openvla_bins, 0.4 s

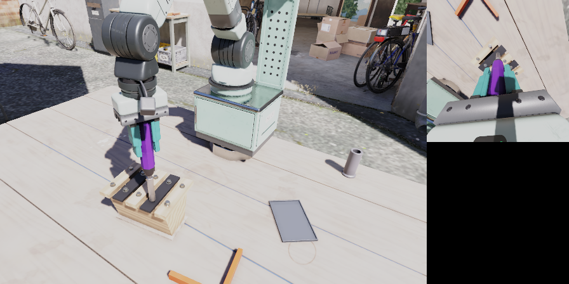R -143 10 578, -2 85 53, -83 27 -48, 29. Camera 596, 2 -85 -53

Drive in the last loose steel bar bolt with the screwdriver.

128 129 129 128 128 128 50
